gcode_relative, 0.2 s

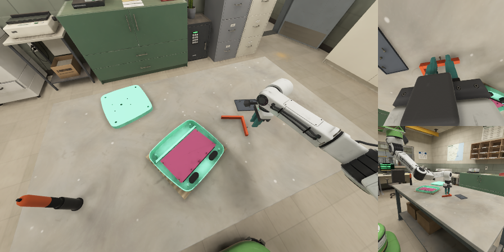R 770 -301 820, 1 0 -100, -94 35 -1, 23. Base. Head -20 56. Camera 509 171 1390, 52 -19 -83, -34 -94 0

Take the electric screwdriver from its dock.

G91 G1 X-9.0 Y-2.5 Z15.4 A-0.1 B-0.1 C0.0 S63.1
